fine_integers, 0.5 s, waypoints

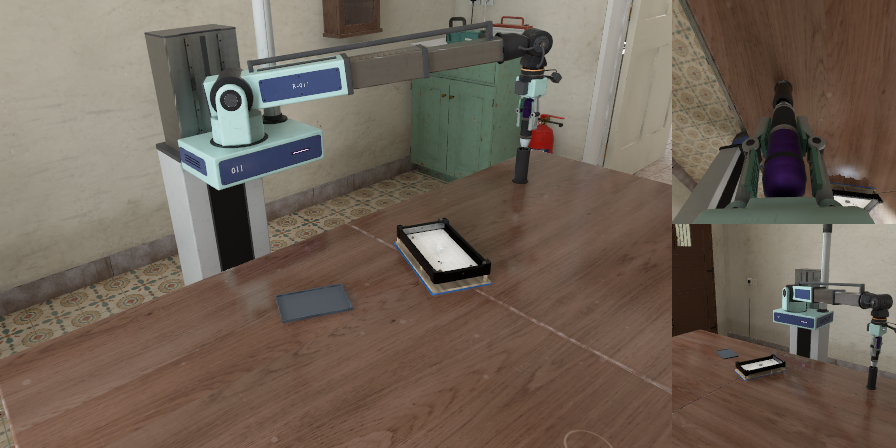R 489 712 184, 0 1 -100, 98 -18 0, 32. Base. Camera 1396 -670 658, -72 53 -44, 61 79 -5
48930,71185,18433,-24056,-20121,-31,3242,0,0,0

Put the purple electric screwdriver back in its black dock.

48848,71135,17735,-24001,-20271,-98,2256,0,-10,0
